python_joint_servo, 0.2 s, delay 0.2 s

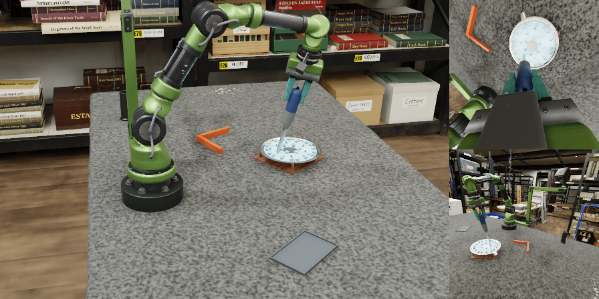R joints 3 26 14 78 -24 100 -93, 431 98 990, -15 21 -97, 92 -32 -21, 34. Camera -90 -1337 1534, 19 88 -43, 98 -21 1
arm.servo_j([0.059, 0.452, 0.247, 1.357, -0.411, 1.754, -1.620])
arm.gripper.move(0.034)

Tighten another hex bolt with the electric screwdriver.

arm.servo_j([-0.007, 0.360, 0.246, 1.465, -0.424, 1.635, -1.487])
arm.gripper.move(0.000)
